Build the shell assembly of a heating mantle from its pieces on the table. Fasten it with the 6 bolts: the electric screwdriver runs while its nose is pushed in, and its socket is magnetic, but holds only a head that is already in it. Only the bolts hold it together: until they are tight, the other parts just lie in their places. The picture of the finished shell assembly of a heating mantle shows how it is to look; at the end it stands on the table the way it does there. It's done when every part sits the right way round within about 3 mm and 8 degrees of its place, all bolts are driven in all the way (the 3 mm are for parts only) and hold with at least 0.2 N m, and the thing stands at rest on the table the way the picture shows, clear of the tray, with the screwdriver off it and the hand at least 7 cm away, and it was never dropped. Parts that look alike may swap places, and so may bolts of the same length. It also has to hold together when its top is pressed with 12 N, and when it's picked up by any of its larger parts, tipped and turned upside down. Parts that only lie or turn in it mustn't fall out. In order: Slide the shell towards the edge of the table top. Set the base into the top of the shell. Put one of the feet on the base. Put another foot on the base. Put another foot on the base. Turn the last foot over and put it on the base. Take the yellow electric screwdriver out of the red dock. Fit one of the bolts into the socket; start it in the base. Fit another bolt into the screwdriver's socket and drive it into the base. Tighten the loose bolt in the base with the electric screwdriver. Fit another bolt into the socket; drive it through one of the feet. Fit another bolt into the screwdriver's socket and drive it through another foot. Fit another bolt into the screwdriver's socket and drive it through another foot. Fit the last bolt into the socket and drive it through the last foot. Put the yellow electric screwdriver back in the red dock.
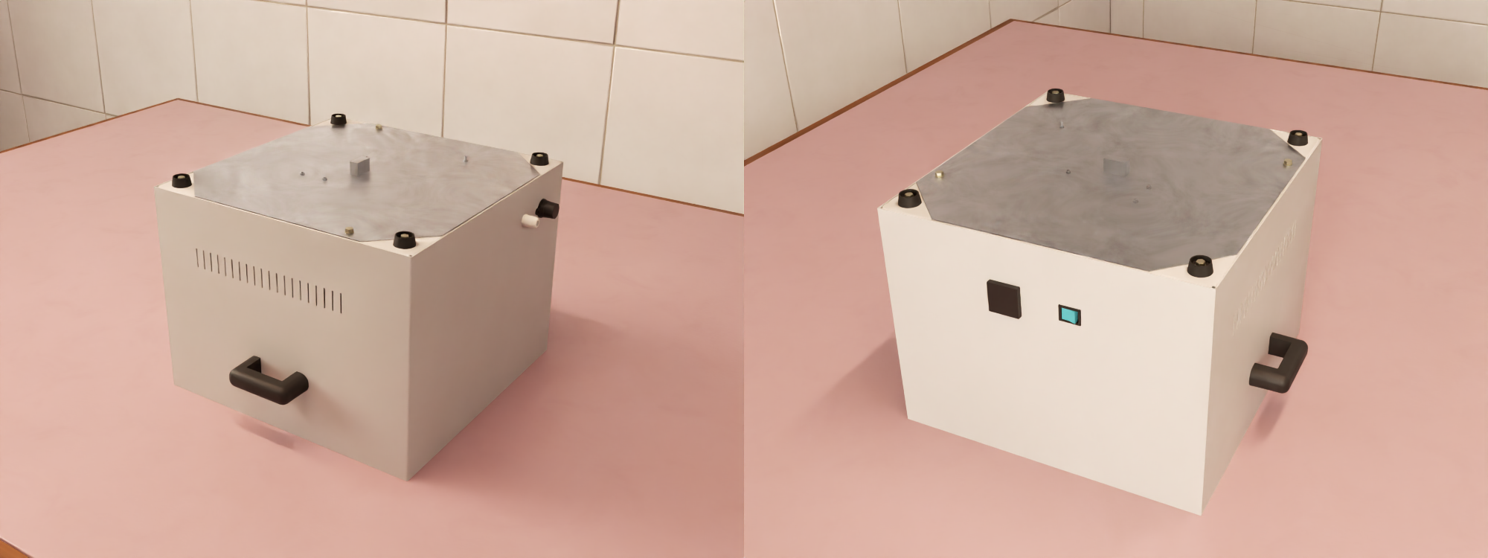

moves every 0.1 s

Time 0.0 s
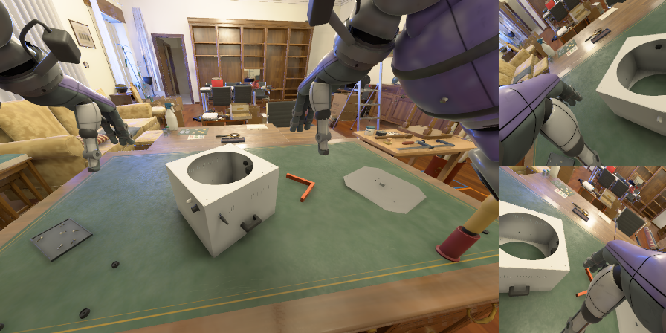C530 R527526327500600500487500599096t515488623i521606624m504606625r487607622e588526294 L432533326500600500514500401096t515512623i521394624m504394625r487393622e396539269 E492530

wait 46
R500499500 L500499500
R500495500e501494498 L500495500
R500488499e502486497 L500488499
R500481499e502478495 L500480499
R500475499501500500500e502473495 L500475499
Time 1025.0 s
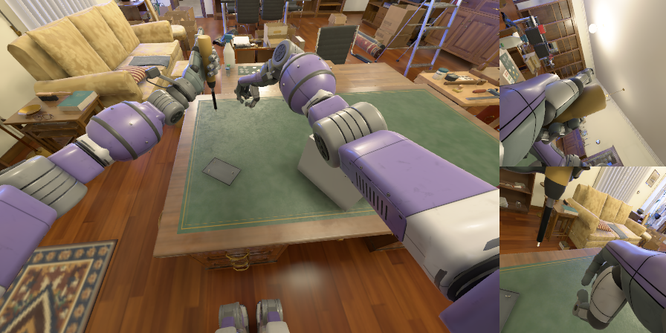C552 R495588392479598497428486568002t518535606i518559608m506544574r490541566e543551308 L482542382592463516518502402000t566405579i521469578m505473563r489473554e412560285 E495553

B496462500
B496460500
B495461500
B495460500
B496460500
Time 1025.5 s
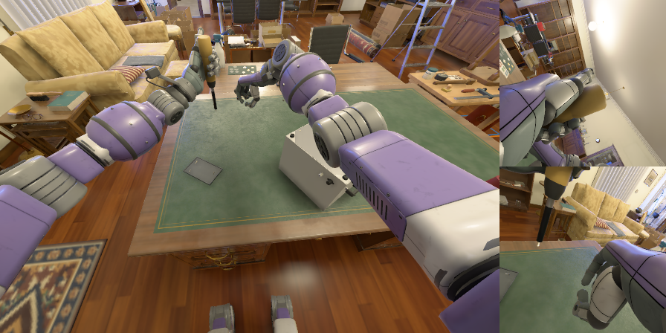C552 R495588392479598497428486568002t518535606i518559608m506544574r490541566e543551308 L482542382592463516518502402000t566405579i521469578m505473563r489473554e412560285 E495553

B496462500
B496463500
B496464500
B496466500
B497469500
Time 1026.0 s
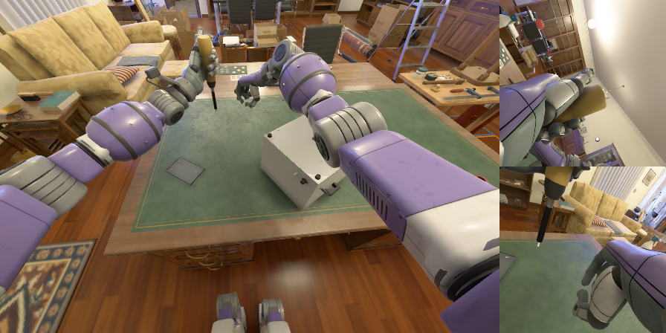C552 R494588392479598497428486568002t518535606i518559608m506544574r490541566e542551308 L482542382592463516518502402000t566405579i521469578m505473563r489473554e411560285 E495553

B497471500
B497474500
B497477500
B498481500
B499485500
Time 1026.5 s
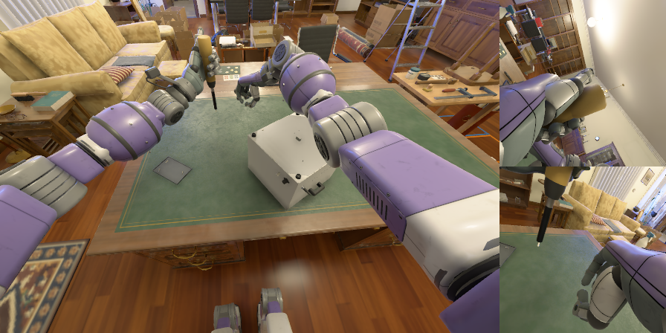C552 R494588392479598497428486568002t518535606i518559608m506544574r490541566e542551308 L482542382592463516518502402000t566405579i521469578m505473563r489473554e411560285 E495553

B499488500
B499492500
hold
hold
hold
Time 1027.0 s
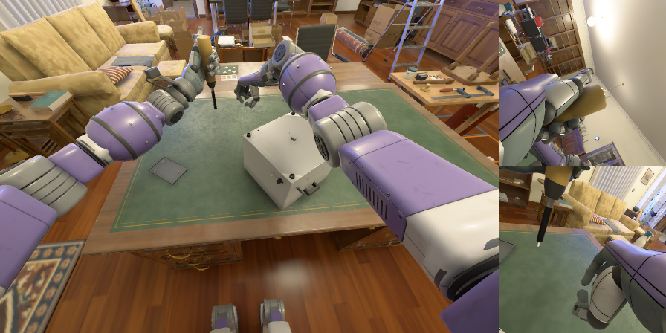C552 R494588392479598497428486568002t518535606i518559608m506544574r490541566e542551308 L482542382592463516518502402000t566405579i521469578m505473563r489473554e411560285 E495553

hold
hold
hold
hold
hold
